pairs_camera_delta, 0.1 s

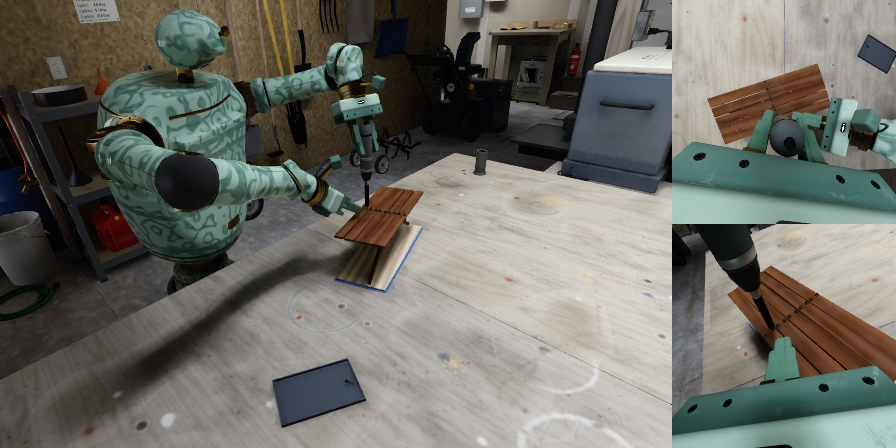R 50 -40 1002, 73 27 63, 53 38 -76, 0. L 76 -183 960, 27 95 14, -84 30 -44, 31. Base. Camera 601, -6 -87 -48

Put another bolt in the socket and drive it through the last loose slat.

R: position x=+0 y=+0 z=+0 rotation rx=+0.1 ry=+0.0 rz=-0.1 grip=+1 | L: position x=-2 y=-1 z=+2 rotation rx=-0.1 ry=+0.0 rz=-0.1 grip=-31
